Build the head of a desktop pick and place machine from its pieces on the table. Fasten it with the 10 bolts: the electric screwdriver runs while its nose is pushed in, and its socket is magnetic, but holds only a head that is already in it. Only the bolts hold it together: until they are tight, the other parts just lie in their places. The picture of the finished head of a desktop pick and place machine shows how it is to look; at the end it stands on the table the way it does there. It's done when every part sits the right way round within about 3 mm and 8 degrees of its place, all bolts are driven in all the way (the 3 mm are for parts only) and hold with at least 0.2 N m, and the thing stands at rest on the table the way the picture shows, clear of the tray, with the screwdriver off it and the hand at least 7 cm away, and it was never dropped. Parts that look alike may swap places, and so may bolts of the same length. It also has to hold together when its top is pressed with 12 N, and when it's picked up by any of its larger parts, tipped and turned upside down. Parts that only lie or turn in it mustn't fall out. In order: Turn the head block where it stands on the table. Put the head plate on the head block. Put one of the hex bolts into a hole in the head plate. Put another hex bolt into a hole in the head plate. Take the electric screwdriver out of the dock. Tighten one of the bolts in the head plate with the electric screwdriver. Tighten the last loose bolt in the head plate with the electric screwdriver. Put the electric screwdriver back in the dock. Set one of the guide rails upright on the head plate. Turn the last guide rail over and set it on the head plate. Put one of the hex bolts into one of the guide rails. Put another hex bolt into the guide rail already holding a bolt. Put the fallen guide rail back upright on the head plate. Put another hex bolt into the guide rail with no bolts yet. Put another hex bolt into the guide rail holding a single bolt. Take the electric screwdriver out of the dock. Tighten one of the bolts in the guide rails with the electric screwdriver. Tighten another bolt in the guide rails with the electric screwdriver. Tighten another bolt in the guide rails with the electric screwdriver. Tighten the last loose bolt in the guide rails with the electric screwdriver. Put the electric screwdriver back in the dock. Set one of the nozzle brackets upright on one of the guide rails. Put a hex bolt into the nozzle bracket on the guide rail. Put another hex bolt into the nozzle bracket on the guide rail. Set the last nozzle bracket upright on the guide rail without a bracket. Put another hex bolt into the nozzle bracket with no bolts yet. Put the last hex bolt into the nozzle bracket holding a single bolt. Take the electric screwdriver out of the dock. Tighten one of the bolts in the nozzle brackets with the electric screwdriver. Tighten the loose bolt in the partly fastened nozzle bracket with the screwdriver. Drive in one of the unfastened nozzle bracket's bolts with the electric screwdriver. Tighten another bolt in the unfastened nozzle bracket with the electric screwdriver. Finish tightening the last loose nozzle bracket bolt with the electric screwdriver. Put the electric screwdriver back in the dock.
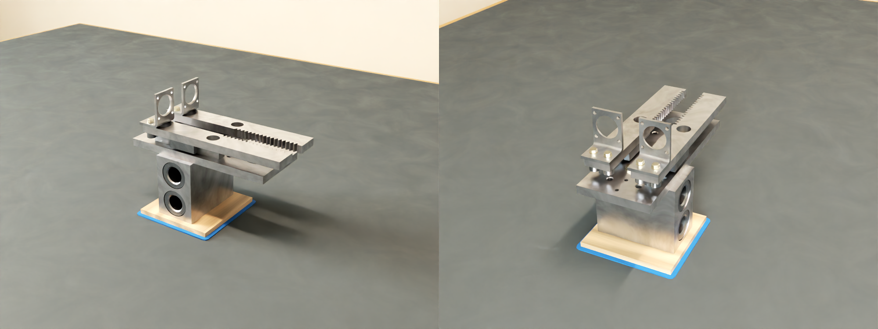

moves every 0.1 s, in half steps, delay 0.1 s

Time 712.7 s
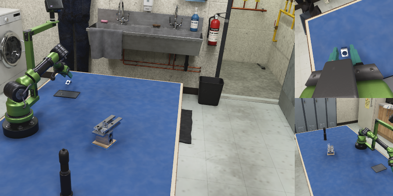C525 R370695740522569569595500470038e387621637

Re508508500
hold
hold
hold
hold
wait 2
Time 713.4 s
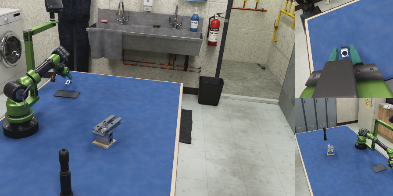C525 R371697739522569570595500470038e389623637

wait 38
R498506500500502500500
R498514500498504500500e501514506
R498520500
R498522498500502500500e507522505
R498520500
R500518500e509522504
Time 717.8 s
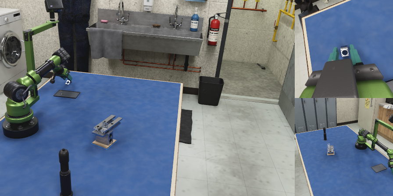C525 R370700740523569569595500468038e389626638

R498516500
R500516498e511522502
R500512500
R502508500
hold
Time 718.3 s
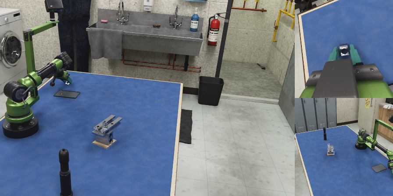C525 R370705739523569569595500468038e391631639

hold
R500500500500500500462
hold
hold
hold
hold
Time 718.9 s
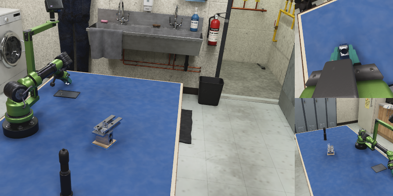C525 R370705739523569569595500468026e391632639

hold
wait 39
R500492500
R500476500
R509464482495500497500
R522460457490502492500
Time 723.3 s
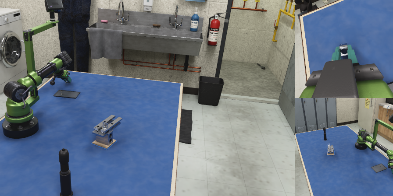C525 R371701738524570568595499468025e392628637

R537464433485502487500
R548476417480504484500e517444452
R554488403476504482500
R551494400474504483500
R549496398474504483500
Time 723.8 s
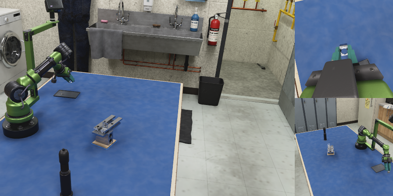C525 R383694715536576554592479468025e395612625

R547498399472504483500
R544498395470504484500
R543500391471504486500
R543504391469504486500e495466456
R539506392467504486500
